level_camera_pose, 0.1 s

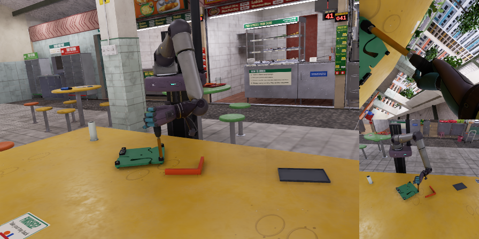R -170 244 1105, -92 9 39, -39 4 -92, 0, tips 35 64 102, 20 39 66, 5 39 66, -10 35 60, -23 36 56. Base. Camera 421, -2 22 98, 100 8 0
R457561526408509539461504408000t500500500i500500500m500500500r500500500l500500500 B500500500

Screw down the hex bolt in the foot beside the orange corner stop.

R458562526408507539461504408000t499500500i501506493m500507492r499509493l501506495
